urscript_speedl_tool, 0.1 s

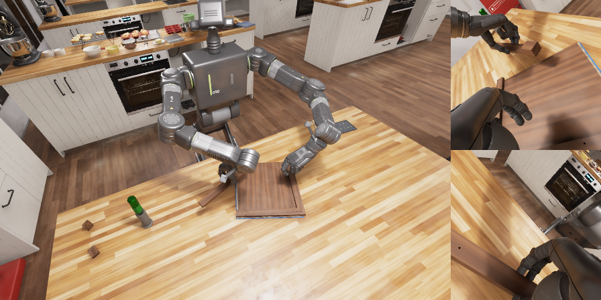R -41 747 586, 0 100 0, -66 0 75, 24, tips 15 26 124, 24 65 126, 6 66 125, -10 43 56, -22 42 51. L 242 741 625, -1 100 1, 97 0 25, 45, tips 15 -17 124, 23 -77 125, 6 -77 125, -10 -40 66, -21 -39 60. Base. Camera 850, -5 69 72, 100 7 0

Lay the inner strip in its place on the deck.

speedl(in_tool([-0.060, 0.005, -0.006, -0.01, 0.00, -0.73]), a=5) # right
rq_move(230) # right
set_thumb([0.000, 0.000, 0.000]) # right
set_index([0.000, 0.000, 0.000]) # right
set_middle([0.000, 0.000, 0.000]) # right
set_ring([0.000, 0.000, 0.000]) # right
set_little([0.000, 0.000, 0.000]) # right
speedl(in_tool([0.000, 0.000, 0.000, 0.00, 0.00, 0.00]), a=5) # left
rq_move(137) # left
set_thumb([0.000, 0.000, 0.000]) # left
set_index([0.000, 0.000, 0.000]) # left
set_middle([0.000, 0.000, 0.000]) # left
set_ring([0.000, 0.000, 0.000]) # left
set_little([0.000, 0.000, 0.000]) # left
set_base([0.000, 0.000, 0.00])
